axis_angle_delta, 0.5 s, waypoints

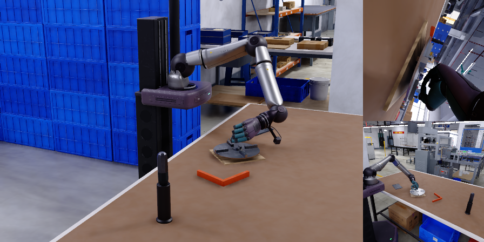R 400 -264 50, -90 -24 -36, 25 -97 4, 0, tips 17 39 106, 19 52 108, 7 44 71, -10 41 63, -21 39 57. Base. Camera 1054 -1987 682, -43 86 -29, 89 45 -1

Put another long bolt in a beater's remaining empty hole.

position: 0.0 0.1 -0.3; thumb: 0.0 0.1 0.0; index: 0.0 -0.2 -0.1; middle: 0.0 0.0 0.0; ring: 0.0 0.0 0.0; little: 0.0 0.0 0.0
base: 0.0 0.0 0.0
